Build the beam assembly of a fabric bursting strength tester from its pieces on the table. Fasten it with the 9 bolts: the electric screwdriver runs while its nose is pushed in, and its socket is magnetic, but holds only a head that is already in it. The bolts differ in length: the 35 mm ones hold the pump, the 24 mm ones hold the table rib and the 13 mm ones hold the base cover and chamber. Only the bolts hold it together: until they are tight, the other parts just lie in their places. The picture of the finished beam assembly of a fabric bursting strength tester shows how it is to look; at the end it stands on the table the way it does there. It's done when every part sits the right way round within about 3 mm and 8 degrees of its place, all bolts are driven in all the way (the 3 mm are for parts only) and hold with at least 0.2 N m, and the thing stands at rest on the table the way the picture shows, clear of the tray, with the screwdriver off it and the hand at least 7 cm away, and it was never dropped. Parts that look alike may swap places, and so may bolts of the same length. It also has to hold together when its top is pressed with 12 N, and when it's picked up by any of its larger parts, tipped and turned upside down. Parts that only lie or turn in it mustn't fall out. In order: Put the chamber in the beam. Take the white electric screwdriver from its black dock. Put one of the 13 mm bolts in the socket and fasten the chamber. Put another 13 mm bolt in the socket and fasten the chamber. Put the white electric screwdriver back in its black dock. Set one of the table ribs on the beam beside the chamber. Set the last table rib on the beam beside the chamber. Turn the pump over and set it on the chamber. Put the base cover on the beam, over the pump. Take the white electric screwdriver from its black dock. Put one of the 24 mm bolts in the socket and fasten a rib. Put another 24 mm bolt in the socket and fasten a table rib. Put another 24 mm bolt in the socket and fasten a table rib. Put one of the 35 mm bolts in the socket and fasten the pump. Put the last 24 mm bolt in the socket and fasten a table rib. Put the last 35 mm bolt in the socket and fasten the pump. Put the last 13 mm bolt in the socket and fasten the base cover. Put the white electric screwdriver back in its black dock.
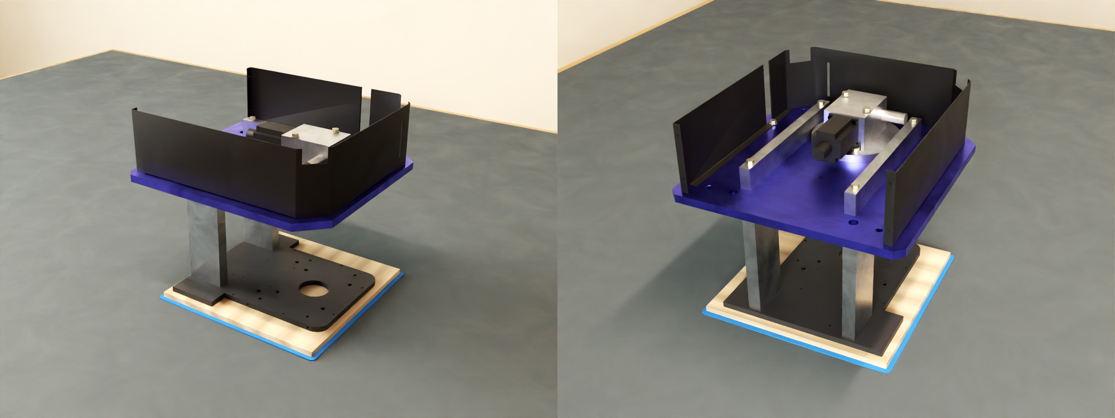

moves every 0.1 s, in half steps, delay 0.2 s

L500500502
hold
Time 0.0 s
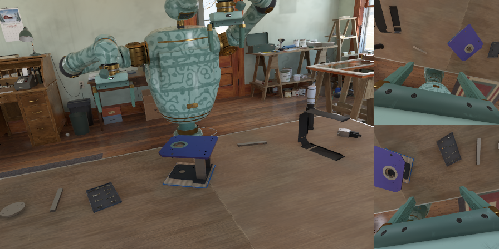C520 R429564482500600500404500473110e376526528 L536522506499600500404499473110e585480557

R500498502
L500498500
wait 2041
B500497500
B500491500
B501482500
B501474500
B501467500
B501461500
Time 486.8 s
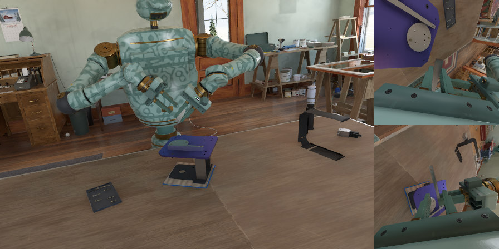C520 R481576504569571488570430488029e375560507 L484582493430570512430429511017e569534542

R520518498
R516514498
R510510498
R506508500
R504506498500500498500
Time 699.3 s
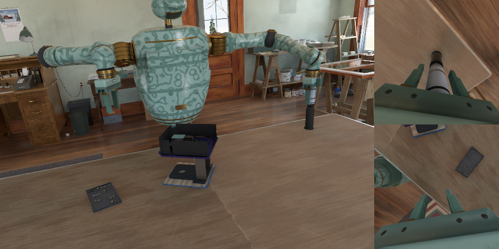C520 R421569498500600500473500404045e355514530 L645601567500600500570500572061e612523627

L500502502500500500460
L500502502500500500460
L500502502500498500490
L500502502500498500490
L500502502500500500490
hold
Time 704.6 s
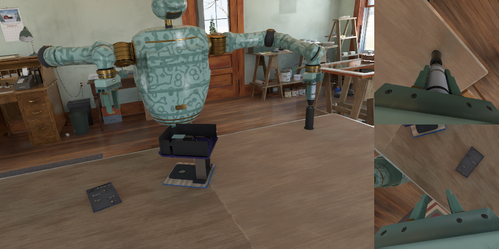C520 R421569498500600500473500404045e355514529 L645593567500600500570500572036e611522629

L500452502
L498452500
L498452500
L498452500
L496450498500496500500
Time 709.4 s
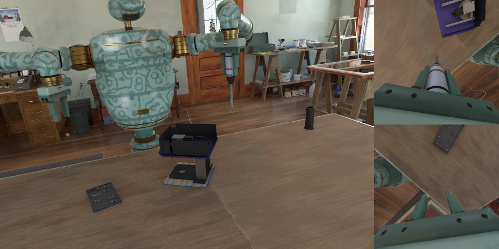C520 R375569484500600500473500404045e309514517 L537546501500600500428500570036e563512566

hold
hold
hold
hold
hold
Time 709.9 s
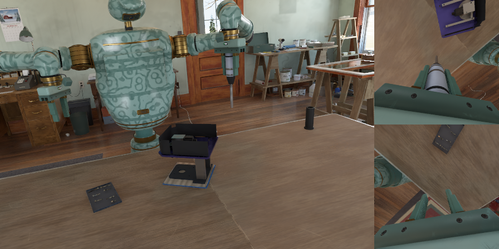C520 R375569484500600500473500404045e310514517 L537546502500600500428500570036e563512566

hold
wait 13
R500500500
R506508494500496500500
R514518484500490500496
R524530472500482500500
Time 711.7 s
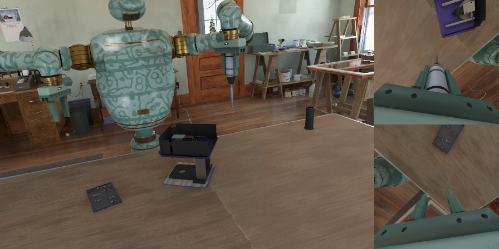C520 R376571483500600500475500403045e310514516 L537546502500600500428500570036e563512566

R534544462500476500492
R542556454498470500500
R546562450498466498491
R546566448500466498500
R546570448498466500493
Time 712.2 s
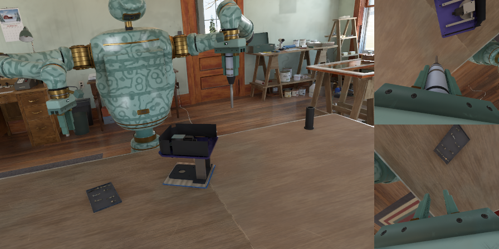C520 R386583473499600501498501400024e321518504 L538546502500600500428500570036e563512566

R544572450498464500500
R544574452498464498500
R544574452498464498500
R544578454498464498500
R540580458496466498500
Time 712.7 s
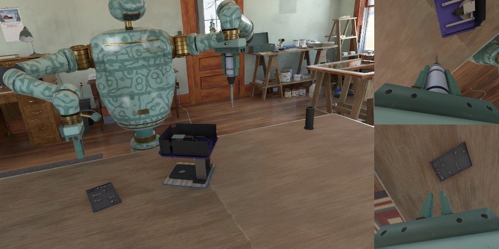C520 R398603459499600501531502405017e337529493 L537546502500600500428500570036e563512566

R530578466496468500503
R522572474498472500500e546538492
R516560482498478498495
R508546490498486498500
R502530496498494500500
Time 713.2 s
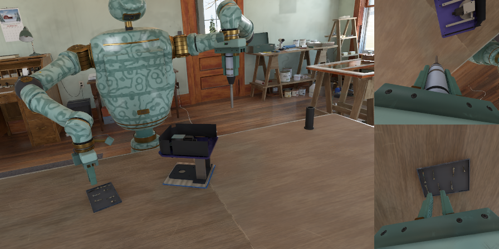C520 R406624451499600501556501417014e351541489 L538546502500600500428500570036e563512566

R500516500
R500508502
hold
hold
hold
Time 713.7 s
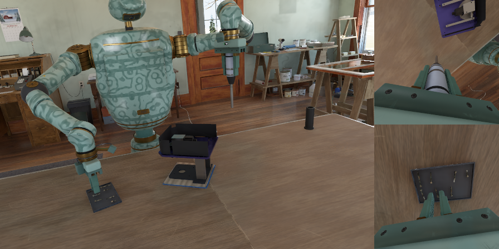C520 R407629450499600500558501419014e353544489 L538546502500600500428500570036e563512566

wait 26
R498502500500498500495
R498508500
R500512500
R500514500
R500514502
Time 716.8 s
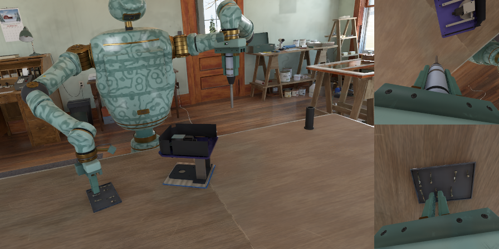C520 R406630450499600500559501419009e354545490 L538546502500600500428500570036e563512566

R500512502
R500508500
hold
R500500502
R500500502
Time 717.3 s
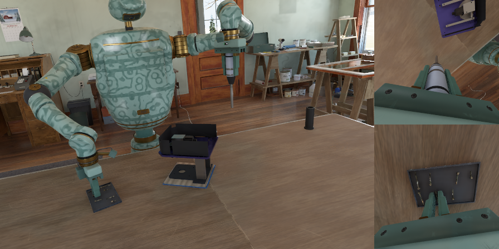C520 R407633450499600500559501419009e355547490 L538546502500600500428500570036e563512566

R498500502500500500503
R498500502500500500503
R500500500500500500495
R500500500
R498500500
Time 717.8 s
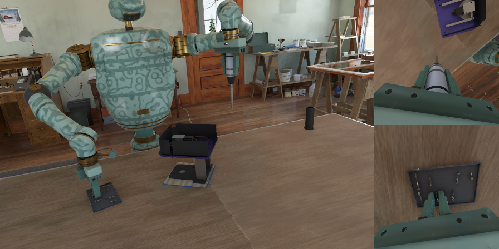C520 R407633450499600500559501419003e355547490 L538546502500600500428500570036e563512566

R494500498
R492500496
hold
hold
R500500500500500500495
hold
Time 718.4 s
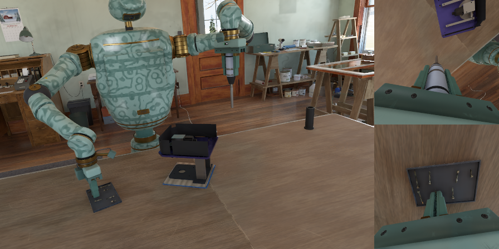C520 R406633450500600500559501419003e354547490 L538546502500600500428500570036e563512566

hold
hold
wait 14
L496496500
R500494502 L488494500500502500500
R500486502498500498500 L474492500500504500500
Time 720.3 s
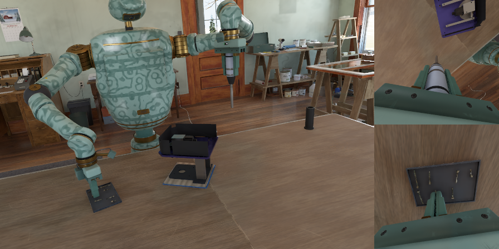C520 R406633450499600500559501419002e354547490 L537546502500600500428500570036e563512566

R500474502498496496500 L454488498500506500500
R502462502496490494500 L434484494500510500500
R506450502490478488500 L418482492500512500500
R510442504486468482500 L410480492500512500500
R514438510480458476500 L408478492500512500500
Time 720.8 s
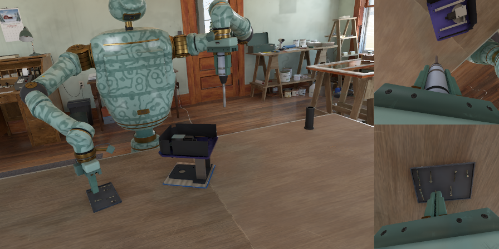C520 R407625450505600496566494425002e348543491 L523543500500600500434500575036e560508559

R520438518474452472500 L408478494500514502500
R524438524470450472500 L408480494498514502500
R526440530466450474500 L410482494498514500500e458486448
R528444536462452476500e446490534 L410486494500514500500
R532450540460454478500 L408488494500514500500
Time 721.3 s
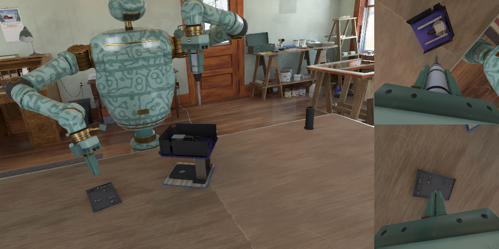C520 R412610454530593481585464461002e331539498 L500539498500600500442500582036e550502545

R534452542456456480500 L410486494500512500500
R532456546454456480500 L410486492500512502500
R532458546452460482500 L408486488500514502500
R534460548448462484500 L408490488498514500500e430494454
R536462548446466484500 L406494490498514500500
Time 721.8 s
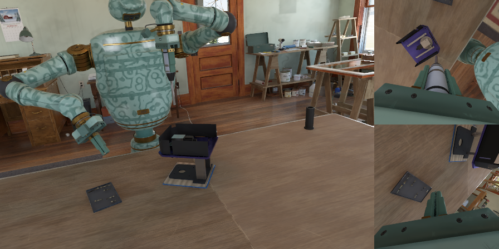C520 R421595467560571464580444523002e320539507 L473535496500600501455499589036e533497532

R536468550444468486500 L406496490500514502500
R536474554442472488500 L408502490498512502500
R538480558440476488500 L412512492498512502500
R536486556438480488500 L424522496500512500500
R534492552438484488500 L438528498500512500500
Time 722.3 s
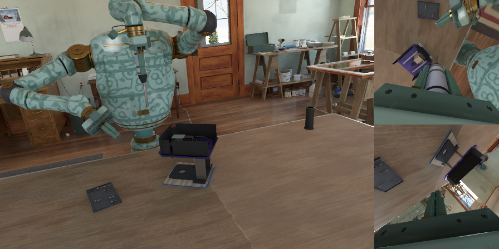C520 R431587481579540454560462570002e317550516 L447536493500600501466499594036e512497522

R530502546444488490500 L456528498498508502500e466532484
R526510536454492492500e516562552 L474522500498504502500
R518510522466494494500 L490514498
R510510516478496498500 L498504502
R502510510
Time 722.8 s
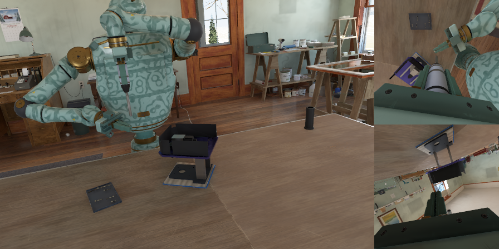C520 R438587490586512451550494586002e320567528 L436543492500600500472500596036e503502518

hold
hold
R500500502
hold
hold
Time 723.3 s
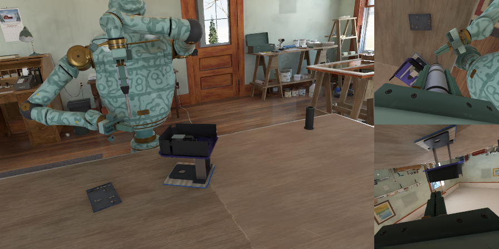C520 R438589492587509451549500587002e320568530 L436544492500600500472500596036e503503518

hold
hold
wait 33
L500500502
L500504502
L502512500
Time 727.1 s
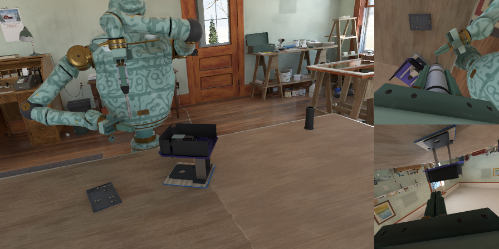C520 R438589492587509451549500587002e320568530 L436544493500600500472500596036e503503518

L502520500
L500522502
L498520500
L498516500e498522496
L498512500
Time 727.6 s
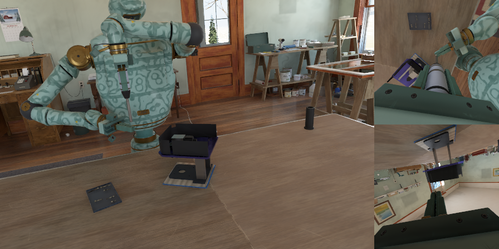C520 R438589492587509451549500587002e320568530 L436550492500600500472500596036e504507517

L500508502
L500506502
L500504502
L500502500
hold
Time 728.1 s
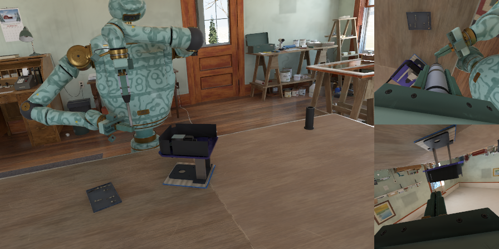C520 R438589492587509451549500587002e320568530 L436553492500600500472500596036e504510517

hold
L500500502
hold
R500496502498500498500
hold
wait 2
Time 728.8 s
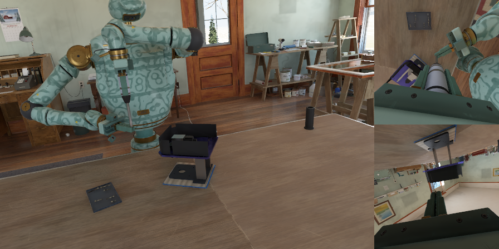C520 R438589492587508451549500587002e320569530 L436553492500600500472500596036e504510517

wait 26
L500498500
L500496502
L502494502
L502494502
L502496500
R500500500 L502500500
L502502502
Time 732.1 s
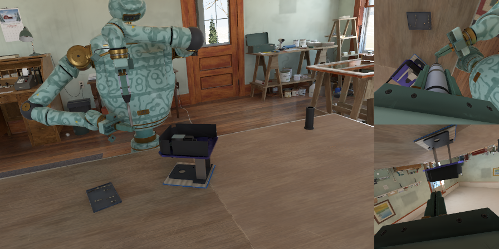C520 R438588492587508451549500587002e320569530 L437552492500600500472500596036e504510517

hold
L500500502
hold
hold
hold
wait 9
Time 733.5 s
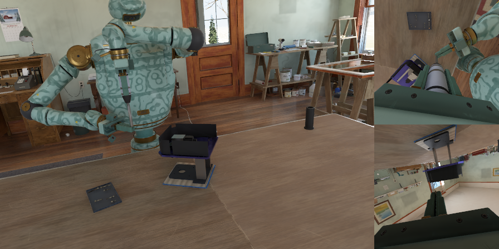C520 R438589492587508451549500587002e320569530 L437553492500600500472500596036e504510517

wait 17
L500502502
L500508502
L500512502
L500512502
hold
L500506504
L498504504
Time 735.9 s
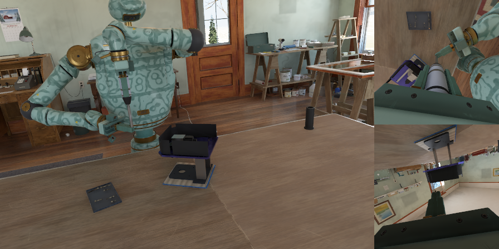C520 R438589492587509451549500587000e320569530 L437554492500600500472500596036e504511517

hold
L500500502
L500496502
L502494502
hold
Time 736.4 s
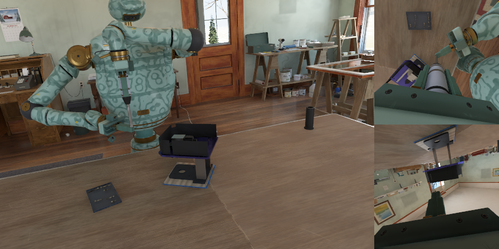C520 R438589492587509451549500587000e320568530 L437554492500600500472500596036e504510517

L500500502
hold
hold
hold
hold
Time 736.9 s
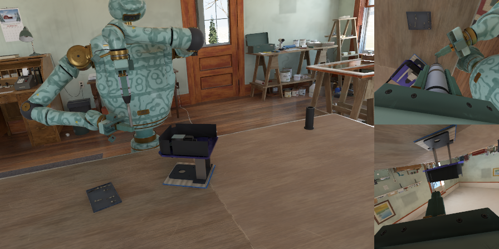C520 R438589492587508451549500587000e320569530 L437553492500600500472500596036e504510517

hold
hold
hold
hold
hold
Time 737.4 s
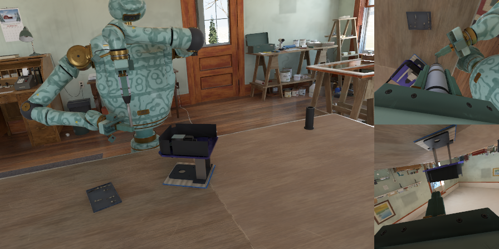C520 R438589492587508451549500587000e320569530 L437553492500600500472500596036e504510517

hold
hold
hold
hold
hold
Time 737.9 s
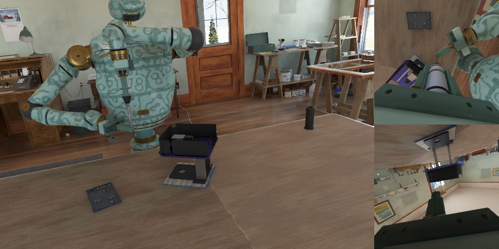C520 R438589492587508451549500587000e320569530 L437553492500600500472500596036e504510517

hold
hold
hold
hold
hold
